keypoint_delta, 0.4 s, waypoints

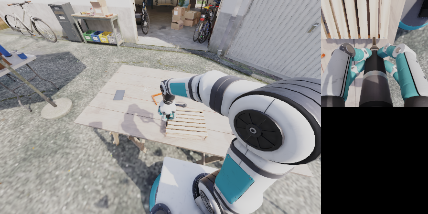R 46 597 402, 2 100 -1, -86 1 -50, 28, tips 0 -22 145, 22 -7 145, 13 18 145, -13 17 144, -21 -7 145. Base. Head 13 51. Camera 1577, 0 78 63, 100 0 0

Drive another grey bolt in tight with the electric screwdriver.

R499499502489500488514499503t503526482i463517468m479465466r522471472l531509478 B500500500
